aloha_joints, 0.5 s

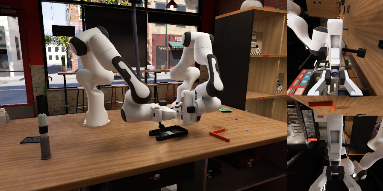R joints -26 38 46 128 93 61 20, 519 -13 180, -1 100 0, -100 -1 0, 12. L joints 9 27 10 129 104 79 -68, 519 12 180, 0 -100 0, 0 0 -100, 16. Camera 1410 -541 451, -91 36 -18, 37 93 0
[0.154, 0.474, 0.172, 2.253, 1.821, 1.376, -1.189, 0.19, -0.452, 0.657, 0.803, 2.239, 1.617, 1.068, 0.345, 0.15]

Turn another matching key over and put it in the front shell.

[0.154, 0.474, 0.172, 2.253, 1.822, 1.376, -1.188, 0.12, -0.452, 0.658, 0.803, 2.239, 1.617, 1.067, 0.345, 0.33]
